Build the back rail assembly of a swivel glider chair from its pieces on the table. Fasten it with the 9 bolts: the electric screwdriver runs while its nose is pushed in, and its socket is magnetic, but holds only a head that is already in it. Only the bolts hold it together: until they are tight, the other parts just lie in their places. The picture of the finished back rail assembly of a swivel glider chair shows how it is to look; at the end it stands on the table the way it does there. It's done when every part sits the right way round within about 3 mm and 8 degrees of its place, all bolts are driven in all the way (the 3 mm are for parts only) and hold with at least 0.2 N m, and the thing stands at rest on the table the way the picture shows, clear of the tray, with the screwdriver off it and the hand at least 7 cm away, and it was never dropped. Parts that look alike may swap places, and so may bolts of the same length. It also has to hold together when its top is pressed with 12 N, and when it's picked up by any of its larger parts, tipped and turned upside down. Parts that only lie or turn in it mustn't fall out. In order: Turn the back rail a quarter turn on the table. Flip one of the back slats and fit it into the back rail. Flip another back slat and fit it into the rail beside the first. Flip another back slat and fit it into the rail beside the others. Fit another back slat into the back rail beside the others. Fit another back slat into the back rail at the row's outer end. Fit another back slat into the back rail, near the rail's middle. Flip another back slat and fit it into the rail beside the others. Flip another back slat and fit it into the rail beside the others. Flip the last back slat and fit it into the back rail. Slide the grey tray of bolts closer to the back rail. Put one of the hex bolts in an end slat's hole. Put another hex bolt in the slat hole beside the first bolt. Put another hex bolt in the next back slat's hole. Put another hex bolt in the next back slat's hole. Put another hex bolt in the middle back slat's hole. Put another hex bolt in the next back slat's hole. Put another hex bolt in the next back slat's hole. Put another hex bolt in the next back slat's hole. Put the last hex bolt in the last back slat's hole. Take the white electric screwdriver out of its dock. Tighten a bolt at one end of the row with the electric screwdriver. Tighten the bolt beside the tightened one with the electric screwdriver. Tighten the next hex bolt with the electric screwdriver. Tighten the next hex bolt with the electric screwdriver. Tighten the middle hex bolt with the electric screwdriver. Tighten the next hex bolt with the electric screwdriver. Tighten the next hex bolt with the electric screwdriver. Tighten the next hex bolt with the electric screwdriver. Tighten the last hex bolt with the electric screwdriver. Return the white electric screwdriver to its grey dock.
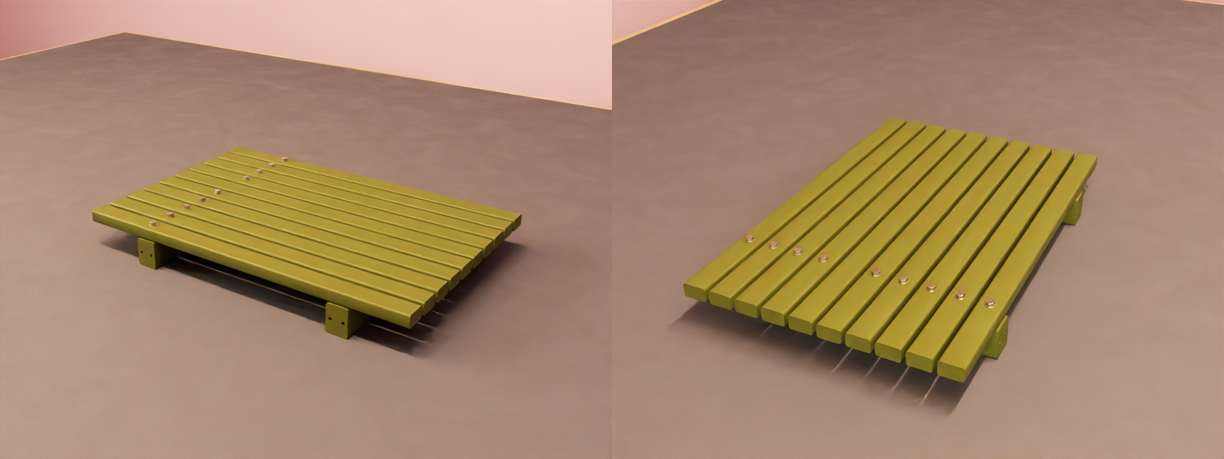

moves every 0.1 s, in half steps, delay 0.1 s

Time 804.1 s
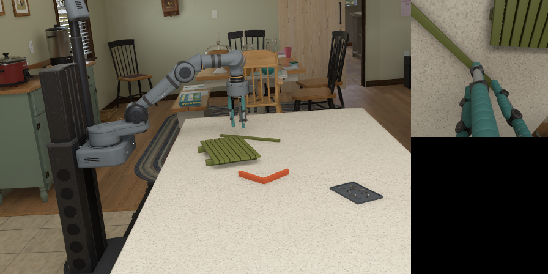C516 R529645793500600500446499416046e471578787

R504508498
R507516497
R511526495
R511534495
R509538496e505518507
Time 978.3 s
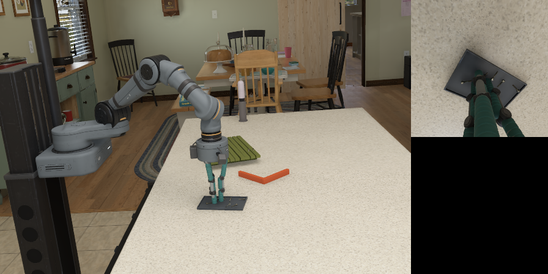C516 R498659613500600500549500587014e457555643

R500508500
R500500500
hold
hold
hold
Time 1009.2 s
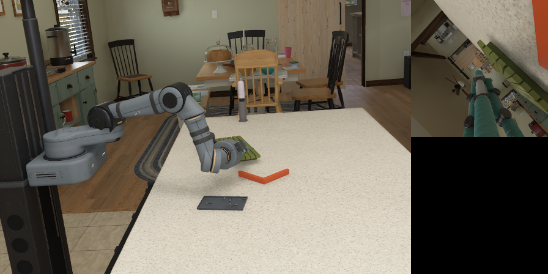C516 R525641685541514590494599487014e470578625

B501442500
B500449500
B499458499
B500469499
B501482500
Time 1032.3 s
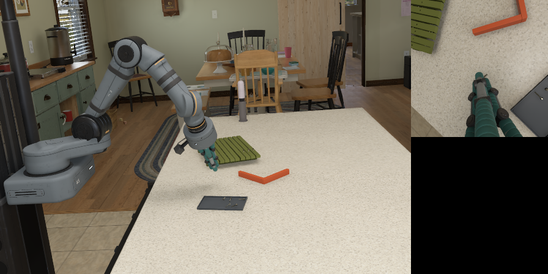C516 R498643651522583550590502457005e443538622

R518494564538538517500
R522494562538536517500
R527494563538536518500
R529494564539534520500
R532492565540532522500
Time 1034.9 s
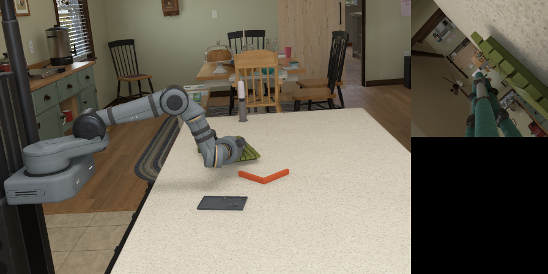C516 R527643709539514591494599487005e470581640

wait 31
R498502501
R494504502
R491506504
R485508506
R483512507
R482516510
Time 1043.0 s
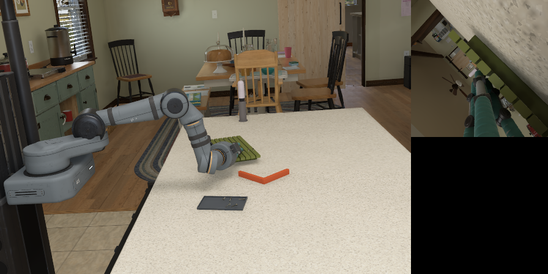C516 R522649711539514591494599487012e470584642

hold
R500500500
R500502500500500500497
hold
hold
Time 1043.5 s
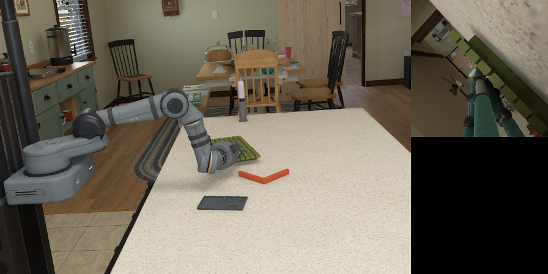C516 R522649711539514591494599487013e470584642

hold
hold
hold
hold
hold
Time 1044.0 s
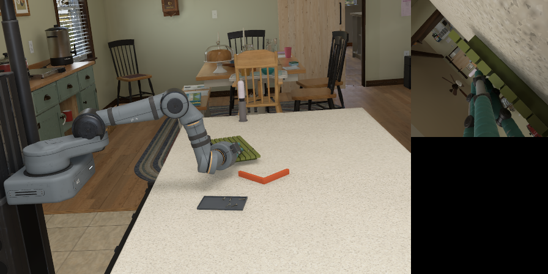C516 R522649711539514591494599487013e470584642

hold
hold
hold
hold
hold
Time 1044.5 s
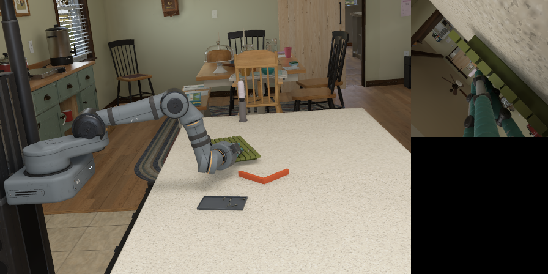C516 R522649711539514591494599487013e470584642

hold
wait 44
R500496500500500500504
R499488498
R499480498
R499474498501500502495
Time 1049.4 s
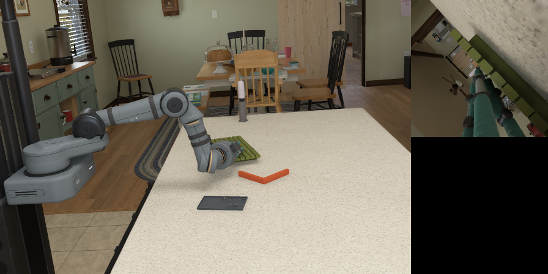C516 R522647711540514591494599487017e469582642

R498472496500500504500
R500476496500500504500
R500484496
R499494498501500502500
hold
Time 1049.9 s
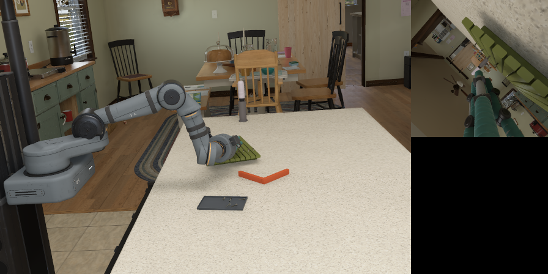C516 R521641710539516591492599487012e468576641

R500500500
hold
hold
B500507500
B500520500
B500535501
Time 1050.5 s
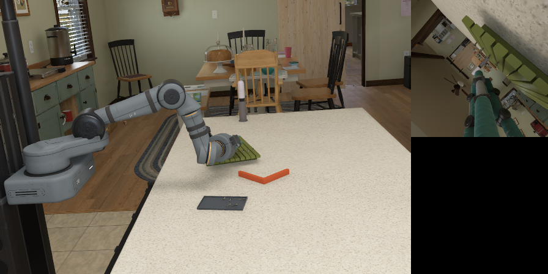C516 R522641713539515591491599487012e468576645

B499546501
B499554501
B501558501
B501557501
B499552501
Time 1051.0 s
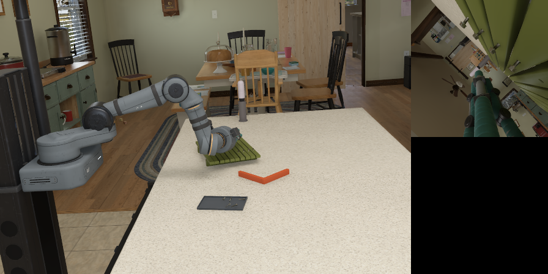C516 R524642743539516591491599487012e470576674

B499542500
B501529500
B501515500
hold
hold
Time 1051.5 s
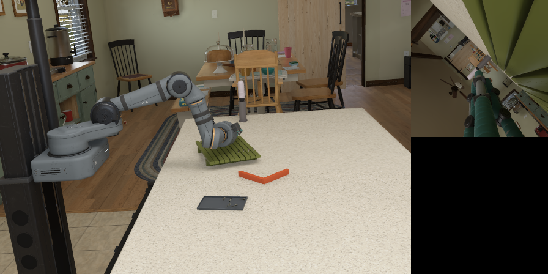C516 R524641758539516591491599487012e471576688

hold
hold
hold
hold
hold
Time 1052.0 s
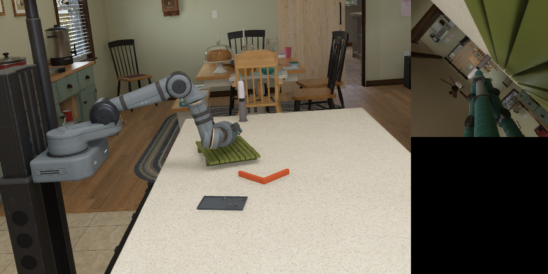C516 R524641757539515591491599487012e471576688

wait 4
R499500498
R499500492501502506500
R498500479499502513500
R494502461498504525500
R492504445498506536500
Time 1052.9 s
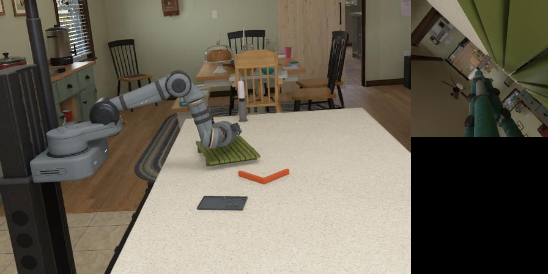C516 R524641754539519590484598487012e471573685

R490504430497510545500
R488506420495512550500
R486506417496514552500
R484506416496518552500
R484508416493520551500
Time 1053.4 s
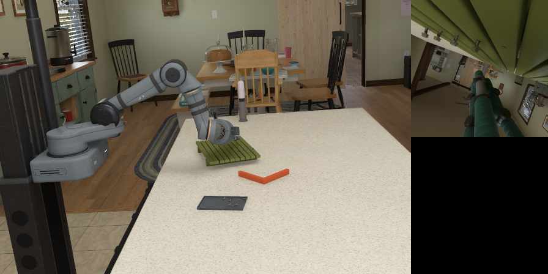C516 R521643733537538585442581489012e468560671

R486506417493520549500
R487508419494522548500
R486508421494526548500
R483508420492528547500
R483508418491530545500
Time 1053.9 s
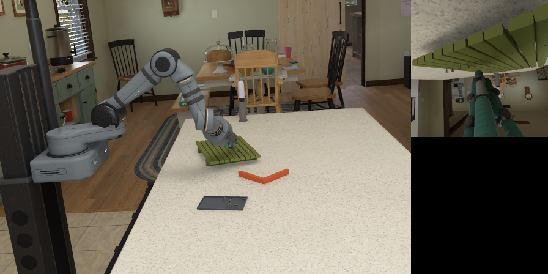C516 R516645711532559574411546502012e462550660

R484506417493532544500
R487504419492532543500
R486504417489534541500
R486506417489536541500
R484504417490538539500
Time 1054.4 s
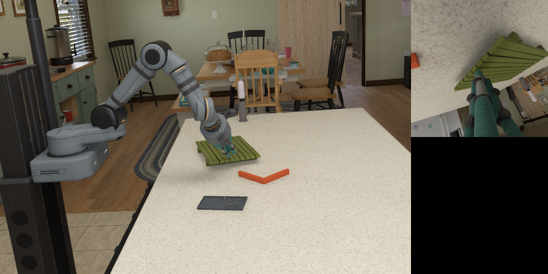C516 R512646688526576559405509530012e456543653

R483504418489540535500
R482504421486540534500
R483506420486542534500
R485508419485544532500
R484508416485544530500
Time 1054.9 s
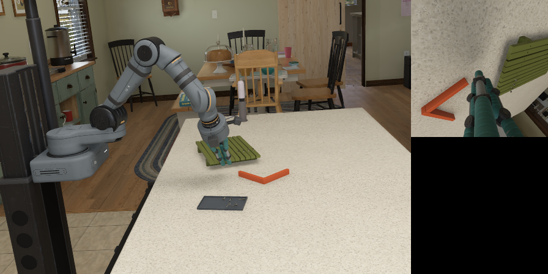C516 R508647665518589541424486564012e453541648

R483506418486544528500
R483508420485546526500
R483508418482546523500
R483506418481548521500
R481504419480548519500
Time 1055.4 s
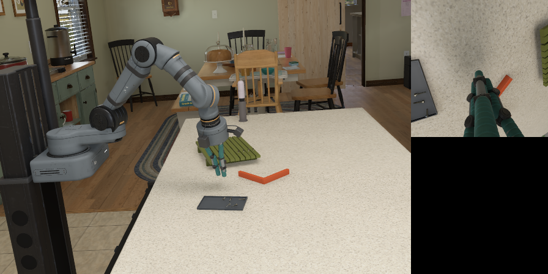C516 R503649642510597521462484591012e452541644

R479504420480548519500
R484504426480542515500
R489504437483536512500
R492502456486526508500
R494502475492516506500
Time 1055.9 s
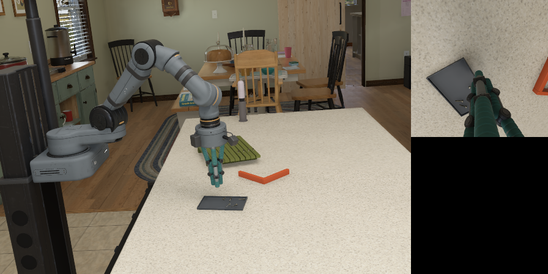C516 R499650622501600503502497600012e453543641

R498502490494508502500
hold
hold
hold
hold
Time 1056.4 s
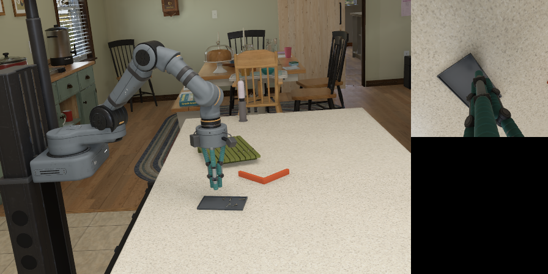C516 R499650620500600500508500600012e454544641

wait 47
R504504494
R509508490
R517516484
R522520480500498500500
R520522481
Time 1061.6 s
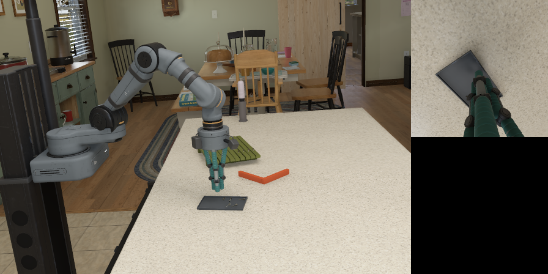C516 R501652618499600500507500600012e457547638

R515522485
R508516492
R504510498
hold
R500502500
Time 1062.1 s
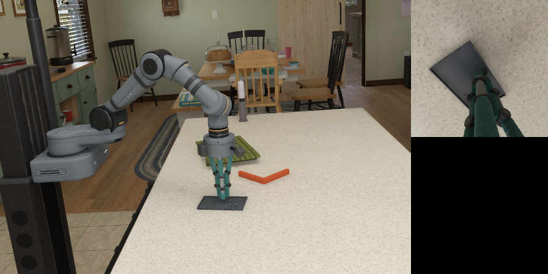C516 R504657615499600500507500600012e460551636

hold
hold
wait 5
R501500502
R503500501
R503502501
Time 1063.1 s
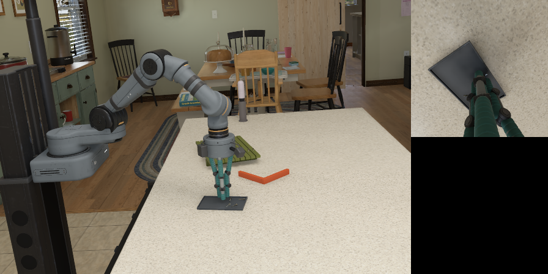C516 R504657615500600500507500600012e460551637

R501506502
R500508500
R500508500
R500508500
R500508500
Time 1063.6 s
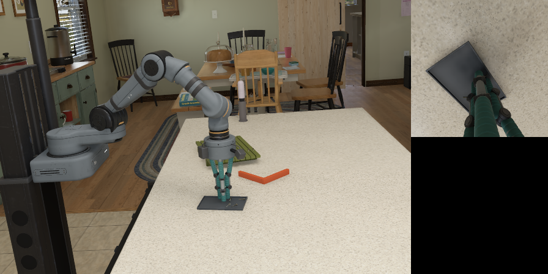C516 R504659615500600500507500600012e460552636

R500508500
R500500500
hold
hold
hold
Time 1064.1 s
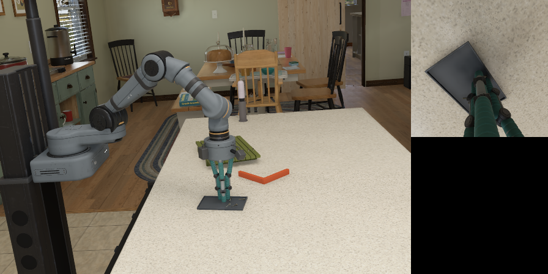C516 R504659615500600500507500600012e460552636

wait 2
R500500500500500500497
R502502499
hold
R500504500
R500504500500500500493
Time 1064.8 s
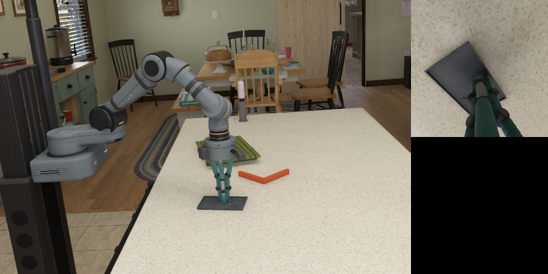C516 R504659615500600500507500600007e460552636

hold
hold
R498504501
hold
hold
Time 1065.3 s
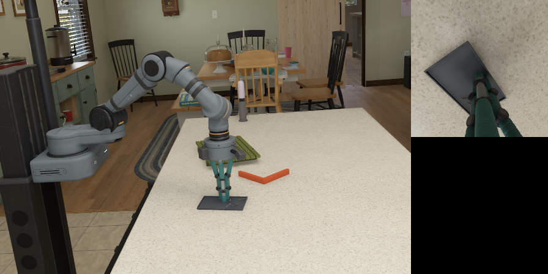C516 R504659615500600500507500600005e460552636

hold
hold
hold
hold
R498504501500500500514
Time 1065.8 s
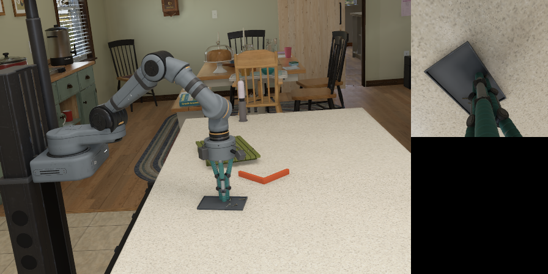C516 R504659615500600500507500600005e460552636

R498504501500500500505
hold
hold
hold
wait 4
R500506500500500500489
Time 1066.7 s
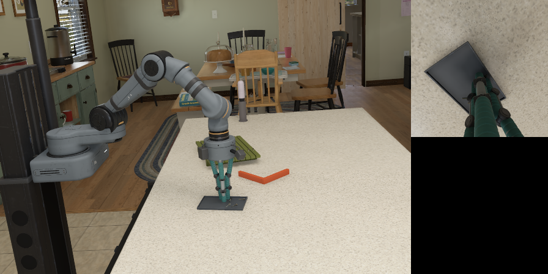C516 R504659615500600500507500600010e460552636

hold
hold
hold
hold
hold
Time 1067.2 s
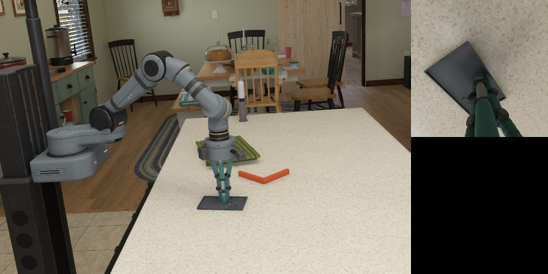C516 R504659615500600500507500600005e460552636

hold
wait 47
R498502501
R498492501
R499478503
R502458506502496499500
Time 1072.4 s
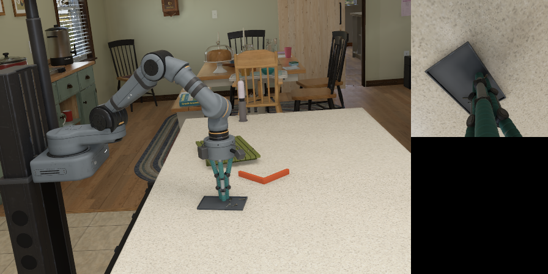C516 R504657616500600500507500600005e459550637

R505448511504490498500
R510446519509482496500
R515452531513472495500
R521466543518464490500
R525478553520456485500
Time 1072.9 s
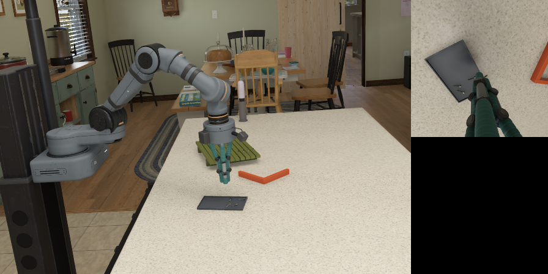C516 R507644623504599509485492599005e456545638

R527482554519454483500
R525482553518454481500
R523482555519454479500
R523484555520454476500
R523484555518454475500
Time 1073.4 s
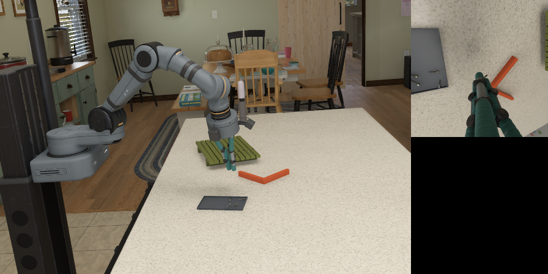C516 R514639638513594530442483580005e455544636

R523482555517456473500
R523478555515456470500
R521478554515456468500
R522480556515458468500
R522484556514460466500
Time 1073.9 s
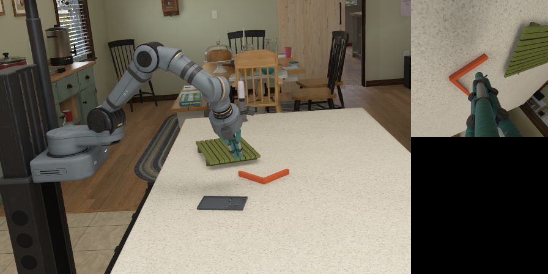C516 R520634653521584550412495547005e455544635

R522488556511462465500
R518490553510464463500
R510496554511464460500
R504502555511466459500
R499506555508468457500
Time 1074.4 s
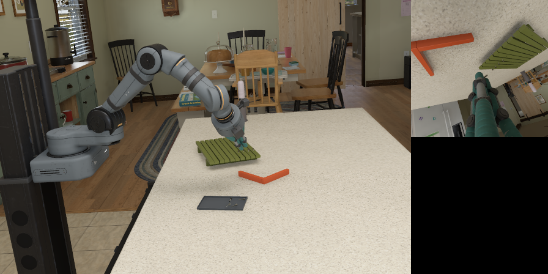C516 R524632668529569566404525515005e458546636

R497508554507468456500
R497508554506470454500
R497508554506472454500
R495508554506474454500
R494508557506474452500
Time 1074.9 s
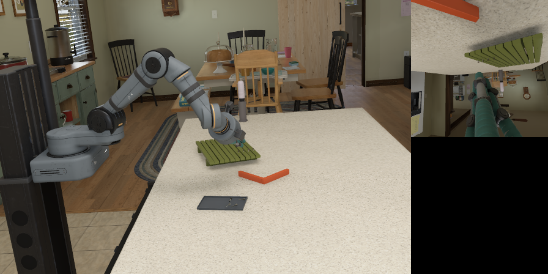C516 R523634684535551579423563494005e462551637

R496508556505476450500
R496508556507480449500
R497506554506482447500
R495508554504484448500
R494512553502486449500
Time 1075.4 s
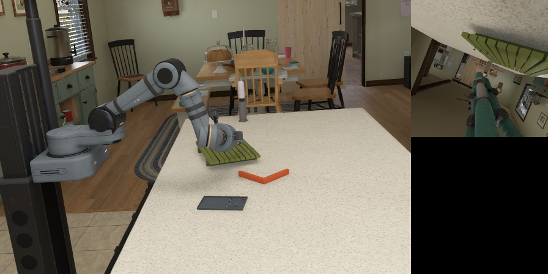C516 R522636699538529588463592486005e470561640

R494516548502490454500
R497524538503492462500
R497528528502494473500
R498526516500498485500
R498520505499500494500
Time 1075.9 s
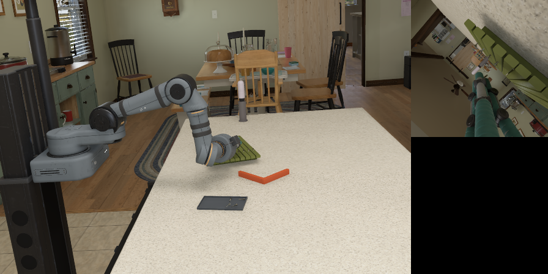C516 R521642708539515591493599487005e476575644

R500510500
hold
hold
hold
hold
hold
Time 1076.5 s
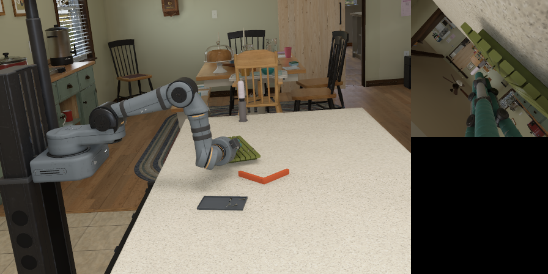C516 R521643708539515591494599487005e477576644

hold
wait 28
R494504502
R487510505
R481514510
R478518514
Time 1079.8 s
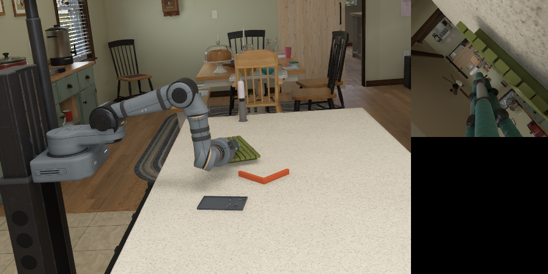C516 R519645709540515591494599487005e477577645

R482518510
R491516504
R497510499
R500504500
hold
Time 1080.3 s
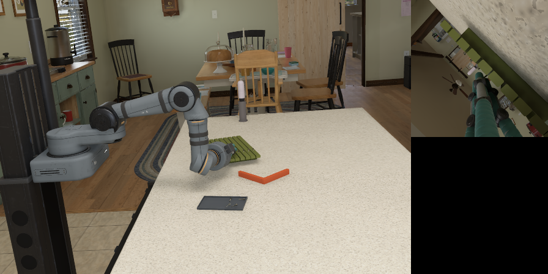C516 R516648711539514591494599487005e478580645

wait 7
R500502500
hold
R500504500
R500504500
R500504500
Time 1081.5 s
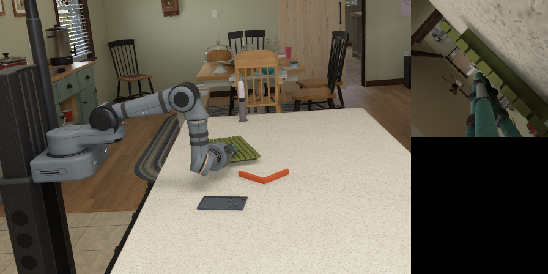C516 R516649711539514591494599487005e478580645

hold
R500504500
hold
R500504500
hold
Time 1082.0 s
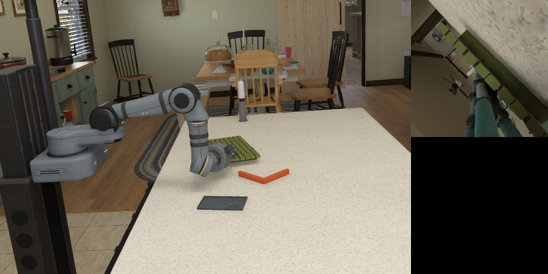C516 R516650711539514591494599487005e478581645

R500502500
hold
hold
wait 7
R503500501
hold
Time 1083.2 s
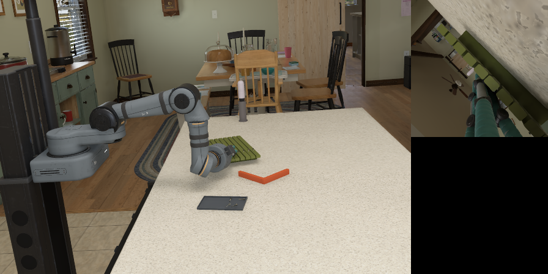C516 R516650711539515591494599487005e478581645

hold
R500498500
R500498500500500500514
R500498500500500500503
R500498500500500500506
